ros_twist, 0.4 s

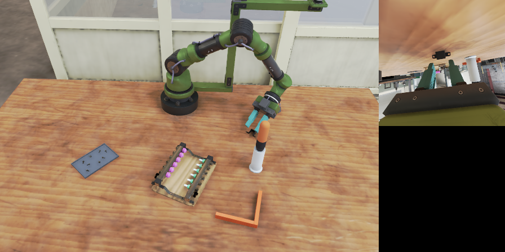R 180 310 39, 63 -53 -57, 65 76 0, 34. Camera 1109 109 884, -74 -4 -68, -6 100 0

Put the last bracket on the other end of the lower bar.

twist: {linear: {x: 0.002, y: 0.004, z: -0.017}, angular: {x: 0.00, y: 0.00, z: 0.00}}
gripper: {position: 0.034}
